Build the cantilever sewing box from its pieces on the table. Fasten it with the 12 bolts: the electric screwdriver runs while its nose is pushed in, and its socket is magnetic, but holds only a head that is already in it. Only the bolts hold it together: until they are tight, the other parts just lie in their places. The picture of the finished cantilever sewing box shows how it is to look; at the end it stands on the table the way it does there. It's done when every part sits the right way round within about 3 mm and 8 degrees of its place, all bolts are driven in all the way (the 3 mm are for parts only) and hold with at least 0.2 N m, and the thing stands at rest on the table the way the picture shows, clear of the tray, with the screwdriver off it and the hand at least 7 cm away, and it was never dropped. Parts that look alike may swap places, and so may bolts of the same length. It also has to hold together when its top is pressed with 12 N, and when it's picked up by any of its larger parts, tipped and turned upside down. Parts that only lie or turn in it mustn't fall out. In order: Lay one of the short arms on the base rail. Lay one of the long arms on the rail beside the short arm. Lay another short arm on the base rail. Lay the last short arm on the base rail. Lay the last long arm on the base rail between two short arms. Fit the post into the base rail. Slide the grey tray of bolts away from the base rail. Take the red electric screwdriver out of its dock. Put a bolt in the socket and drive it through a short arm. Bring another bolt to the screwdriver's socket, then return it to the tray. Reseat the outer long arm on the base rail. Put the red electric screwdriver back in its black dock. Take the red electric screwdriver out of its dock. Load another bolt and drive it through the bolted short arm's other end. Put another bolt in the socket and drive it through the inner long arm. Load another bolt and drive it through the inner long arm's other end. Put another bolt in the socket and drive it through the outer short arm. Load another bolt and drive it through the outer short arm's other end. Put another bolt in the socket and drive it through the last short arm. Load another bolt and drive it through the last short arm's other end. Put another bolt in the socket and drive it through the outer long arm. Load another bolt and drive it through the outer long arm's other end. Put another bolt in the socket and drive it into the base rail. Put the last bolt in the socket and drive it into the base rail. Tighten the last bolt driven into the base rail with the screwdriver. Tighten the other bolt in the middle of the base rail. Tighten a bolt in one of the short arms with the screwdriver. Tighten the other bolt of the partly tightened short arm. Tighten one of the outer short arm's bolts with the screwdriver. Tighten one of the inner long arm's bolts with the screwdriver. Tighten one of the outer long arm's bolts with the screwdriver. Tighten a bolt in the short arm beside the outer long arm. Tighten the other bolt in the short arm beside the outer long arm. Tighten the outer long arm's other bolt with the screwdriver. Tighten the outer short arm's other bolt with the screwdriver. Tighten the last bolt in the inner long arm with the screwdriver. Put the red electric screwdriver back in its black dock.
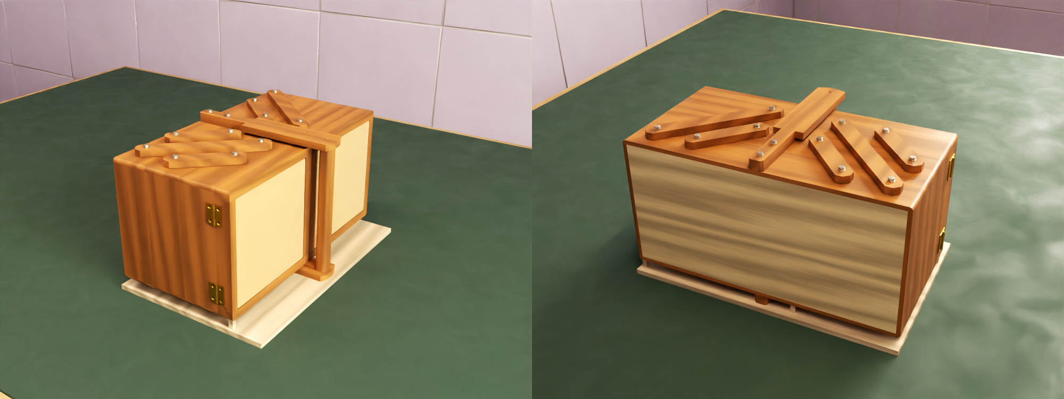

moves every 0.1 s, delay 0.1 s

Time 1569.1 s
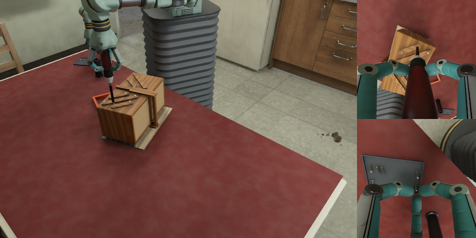C538 R370690670500600500584500446011t500486633i512507633m488507633e389621737 L434625485500600499414500449026t500523632i518491632m483492632e493572527

L501499502
hold
L501500502
L501500502
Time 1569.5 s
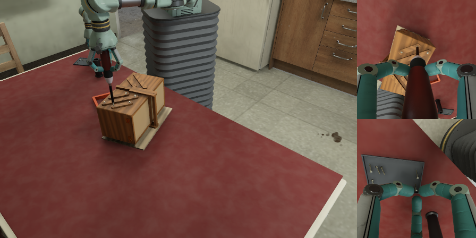C538 R370690670500600500584500446011t500486633i512507633m488507633e389621737 L434625485500600499414500449026t500523632i518491632m483492632e492572527

L501500502
L501497502
hold
hold
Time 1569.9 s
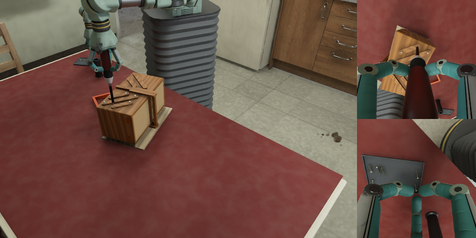C538 R370690670500600500584500446011t500486633i512507633m488507633e389621737 L434625486500600499414499449026t500523632i518491632m483492632e492572527

hold
hold
hold
hold
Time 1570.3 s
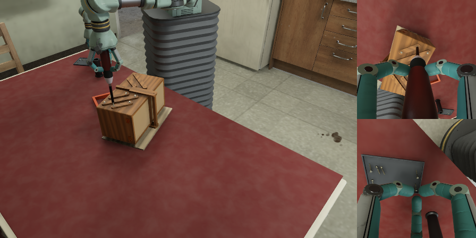C538 R370690670500600500584500446011t500486633i512507633m488507633e389621737 L434625485500600499414500449026t500523632i518491632m483492632e492572527

hold
hold
hold
hold
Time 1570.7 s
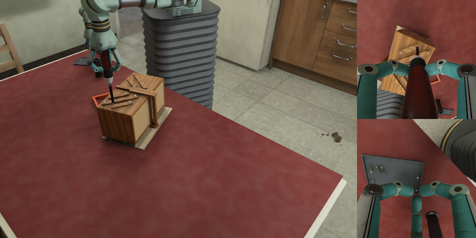C538 R370690670500600500584500446011t500486633i512507633m488507633e389621737 L434625485500600499414500449026t500523632i518491632m483492632e492572527

L502496502
L503495502
hold
hold
